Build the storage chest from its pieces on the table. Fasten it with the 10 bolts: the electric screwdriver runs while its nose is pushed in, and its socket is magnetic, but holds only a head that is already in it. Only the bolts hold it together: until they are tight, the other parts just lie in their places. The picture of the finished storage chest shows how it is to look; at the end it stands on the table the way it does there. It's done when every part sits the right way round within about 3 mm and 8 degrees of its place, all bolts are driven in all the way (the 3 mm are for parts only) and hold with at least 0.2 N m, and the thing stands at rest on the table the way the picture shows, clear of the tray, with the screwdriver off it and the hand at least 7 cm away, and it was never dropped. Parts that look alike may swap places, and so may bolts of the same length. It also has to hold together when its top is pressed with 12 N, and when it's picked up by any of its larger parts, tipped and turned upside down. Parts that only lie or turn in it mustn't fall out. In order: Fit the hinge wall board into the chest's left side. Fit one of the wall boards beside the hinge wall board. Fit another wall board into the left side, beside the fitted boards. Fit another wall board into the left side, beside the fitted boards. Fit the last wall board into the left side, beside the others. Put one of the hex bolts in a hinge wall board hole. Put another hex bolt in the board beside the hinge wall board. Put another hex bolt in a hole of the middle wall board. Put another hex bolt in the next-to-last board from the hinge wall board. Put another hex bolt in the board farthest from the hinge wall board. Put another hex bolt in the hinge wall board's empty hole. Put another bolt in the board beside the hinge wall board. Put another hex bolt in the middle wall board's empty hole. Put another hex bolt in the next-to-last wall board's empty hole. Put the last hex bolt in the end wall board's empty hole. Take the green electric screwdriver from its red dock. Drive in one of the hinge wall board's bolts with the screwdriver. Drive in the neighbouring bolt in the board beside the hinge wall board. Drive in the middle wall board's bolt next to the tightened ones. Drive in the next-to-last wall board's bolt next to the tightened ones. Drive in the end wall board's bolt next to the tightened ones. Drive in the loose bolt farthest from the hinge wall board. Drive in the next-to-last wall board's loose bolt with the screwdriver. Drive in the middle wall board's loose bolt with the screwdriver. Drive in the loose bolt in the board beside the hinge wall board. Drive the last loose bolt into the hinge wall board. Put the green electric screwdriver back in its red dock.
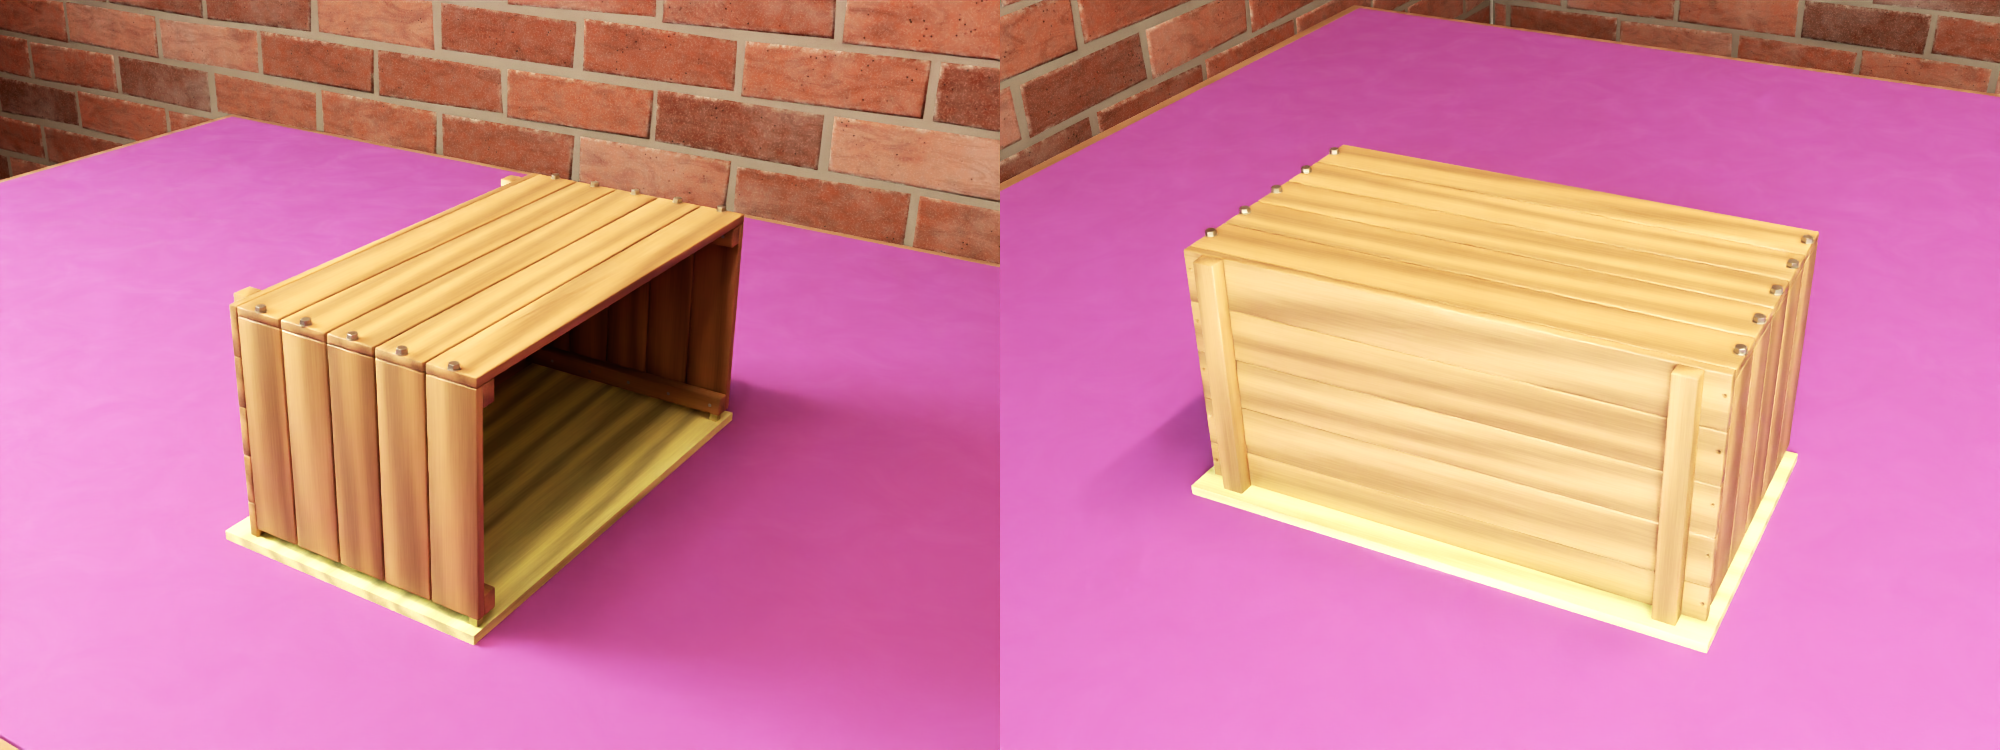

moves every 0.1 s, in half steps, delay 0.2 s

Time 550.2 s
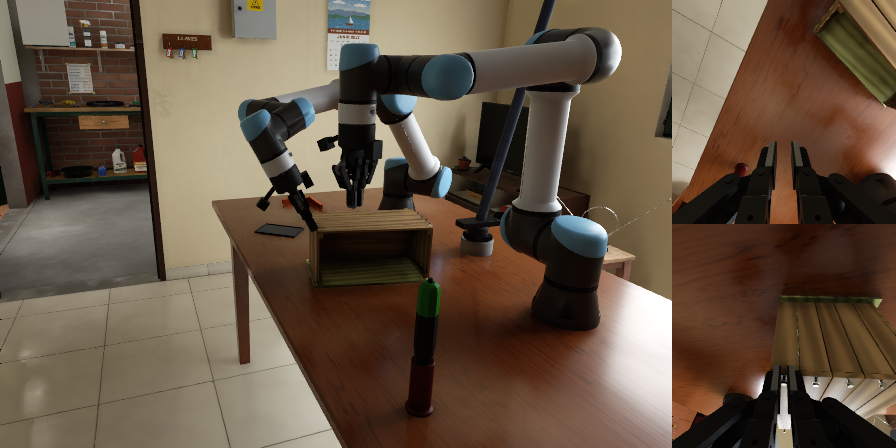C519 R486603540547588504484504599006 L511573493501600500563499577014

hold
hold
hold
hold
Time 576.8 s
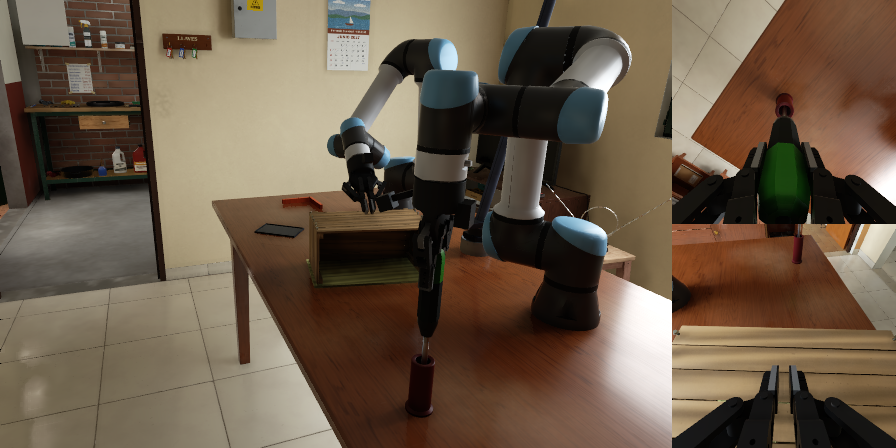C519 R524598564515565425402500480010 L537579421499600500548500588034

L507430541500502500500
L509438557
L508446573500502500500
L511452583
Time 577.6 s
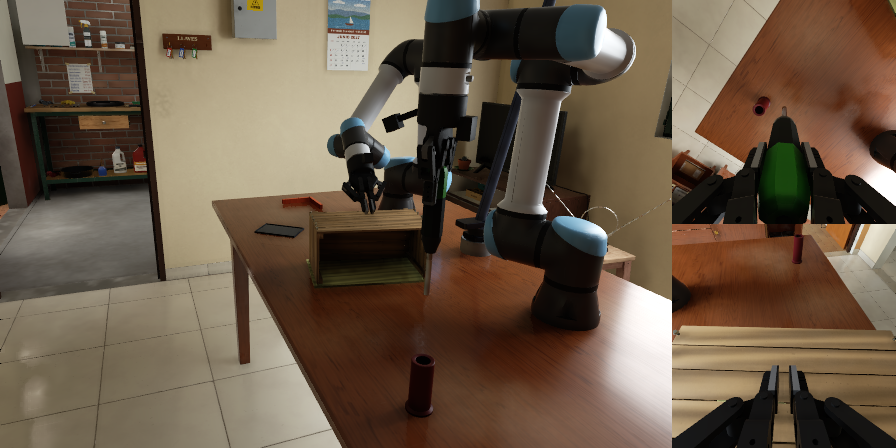C519 R524598564515565425402500480010 L541553446499600499551501586034

L513482598
L513490601502502501500
L512494605502502501500
L511498604500504500500
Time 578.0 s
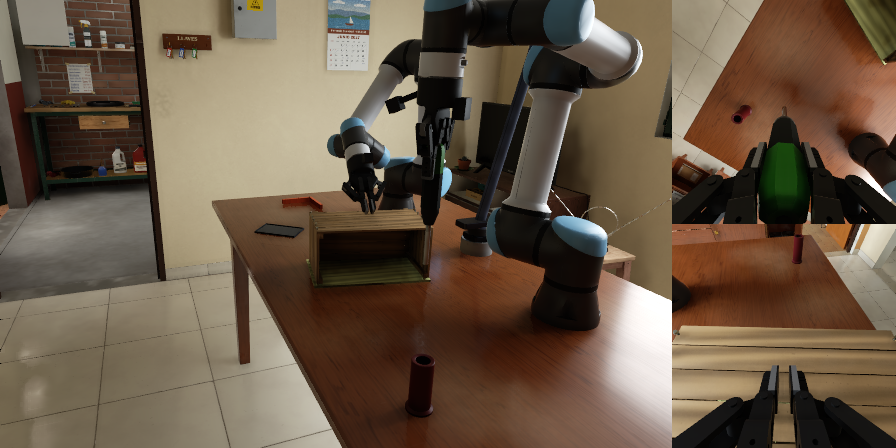C519 R524598564515565425402500480010 L544549471499600500553501585034

L511498604
L512498600502504501500
L513498598
L516498595503502500500
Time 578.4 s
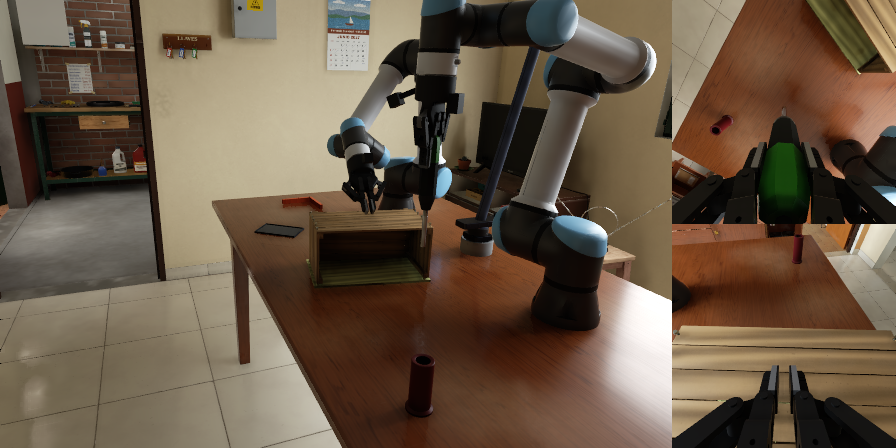C519 R524598564515565425402500480010 L547549493498600500555501584034

L516500598503504500500
L513500598
L512498600502502501500
L509498600502502501500
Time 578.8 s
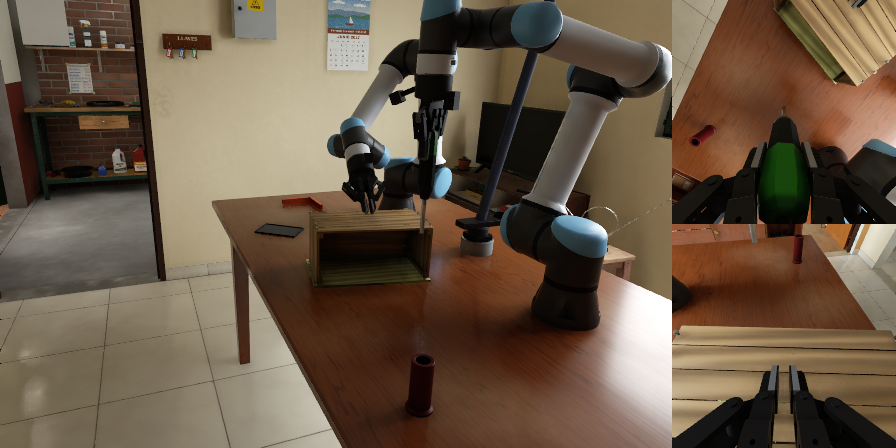C519 R524598564515565425402500480010 L550549512498600500556501583034

L511498601503504500500
L513496601503504500500
L513494601
L512496600502502501500
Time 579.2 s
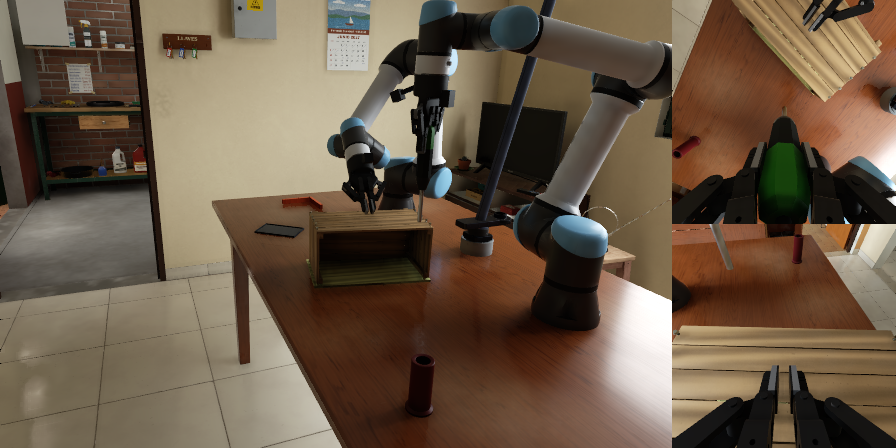C519 R524598564515565425402500480010 L553549534498600500558501581034

L511498601502504501500
L511498601503504500500
L512498600503504500500
L512500600
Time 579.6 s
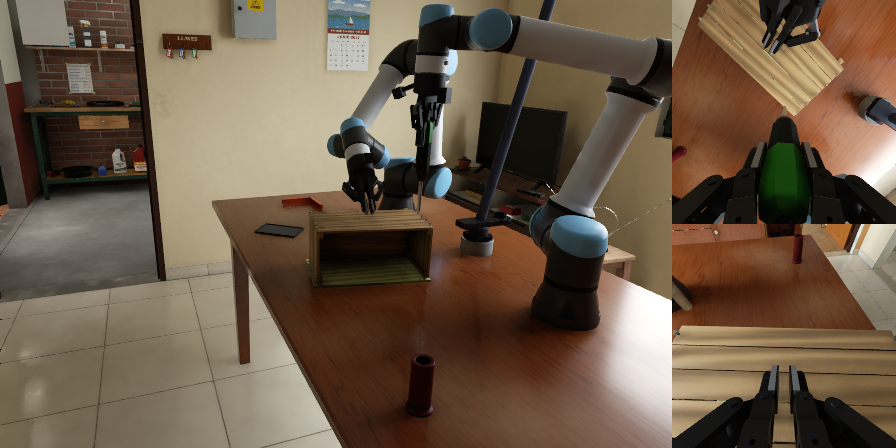C519 R524598564515565425402500480010 L556549559498600500560501580034

L510504593503502500500
L508510580
L506514563502502501500
L503518542502502501500
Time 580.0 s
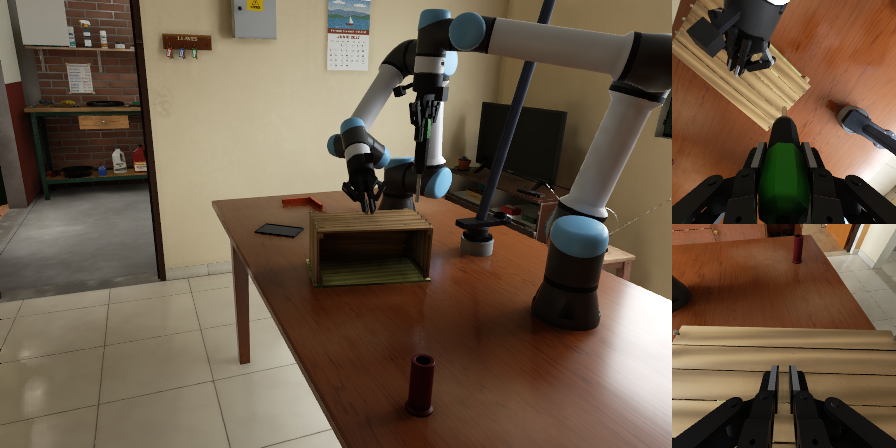C519 R524598564515565425402500480010 L558550577498600501561501579034

L502520525
L500518513
L499510504
hold
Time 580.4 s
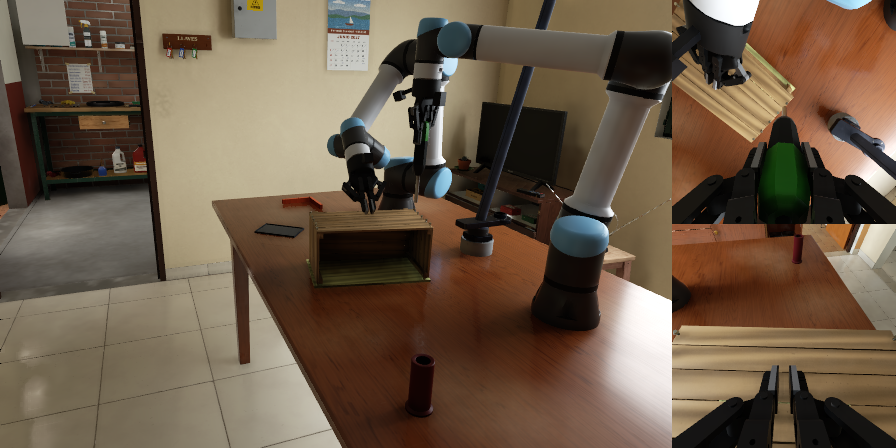C519 R524598564515565425402500480010 L559554585497600501562501579034

hold
hold
hold
hold
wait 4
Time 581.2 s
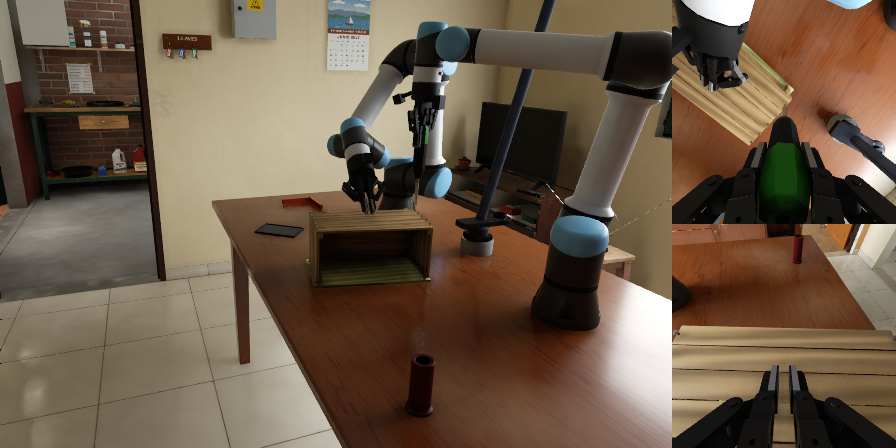C519 R524598564515565425402500480010 L559555585497600501562501579034

hold
hold
hold
L500498500
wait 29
R500502500
R499508502
R497514503
R497516503
R499514502
R500510500
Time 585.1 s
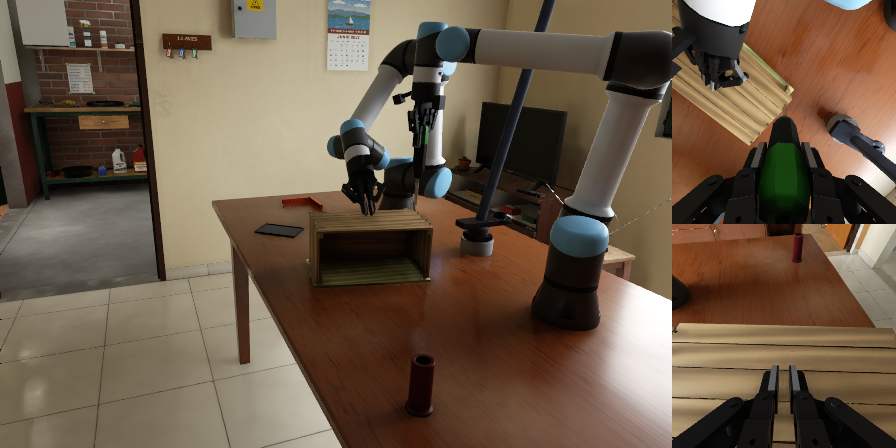C519 R523600564515565425402500480010 L559555585497600501562501579034

R500508500
R500508500
hold
hold
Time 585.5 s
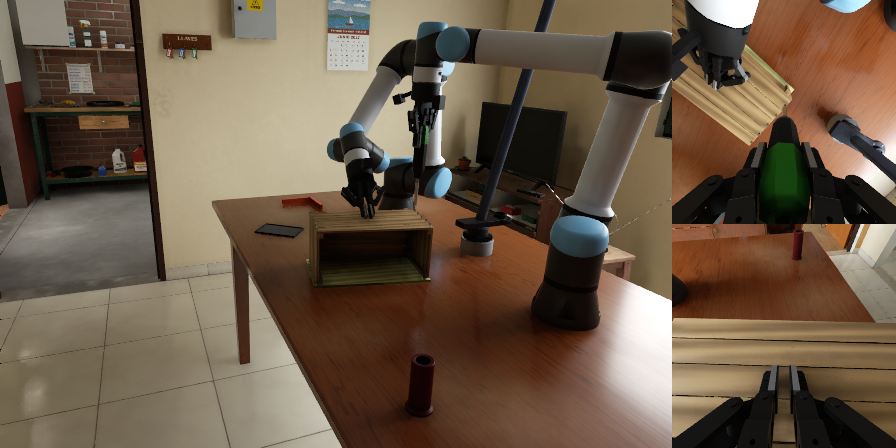C519 R523601564515564425402500480010 L559555585497600501562501579034

R500508500
hold
hold
hold
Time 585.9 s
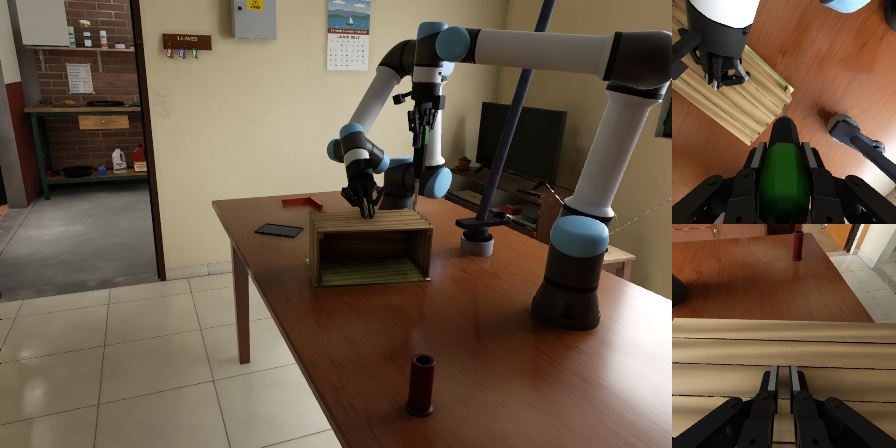C519 R523602564515564425402500480010 L559555585497600501562501579034

hold
hold
hold
hold
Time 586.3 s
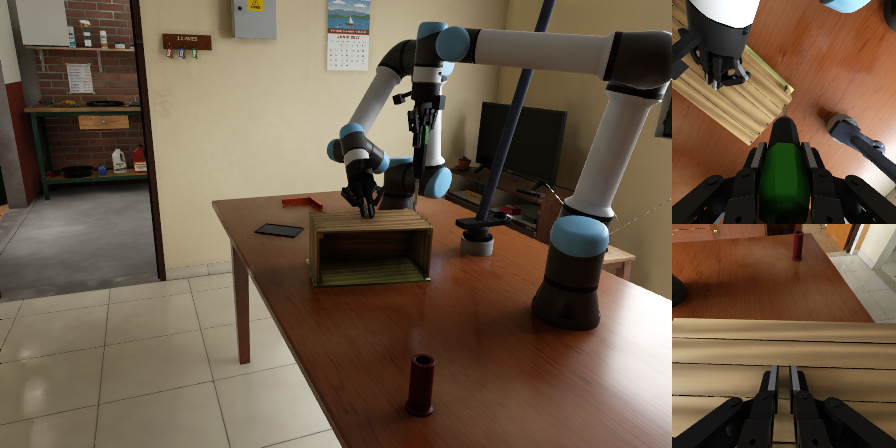C519 R523602564515564425402500480010 L559555585497600501562501579034

R500506500
hold
hold
hold
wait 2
